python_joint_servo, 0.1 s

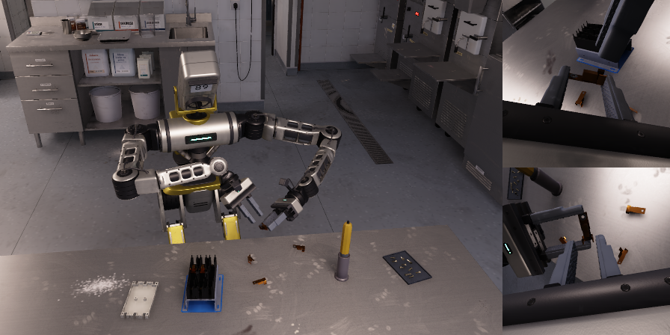R joints 87 15 -84 106 -119 65 75, 446 110 959, 41 50 -76, 42 -85 -32, 26. L joints 68 70 -85 112 -36 22 -102, 470 144 928, 42 -85 -33, -85 -24 -47, 43. Torso joints 350. Base. Camera 1674 -261 1864, -84 24 -49, 28 96 0
right.servo_j([1.522, 0.261, -1.473, 1.844, -2.070, 1.141, 1.312])
right.gripper.move(0.026)
left.servo_j([1.182, 1.223, -1.476, 1.946, -0.632, 0.385, -1.780])
left.gripper.move(0.043)
torso.move(0.350)
base.move(0.000, 0.000, 0.000)

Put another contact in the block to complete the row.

right.servo_j([1.501, 0.236, -1.489, 1.804, -2.099, 1.122, 1.312])
left.servo_j([1.181, 1.222, -1.475, 1.946, -0.632, 0.385, -1.781])
left.gripper.move(0.033)
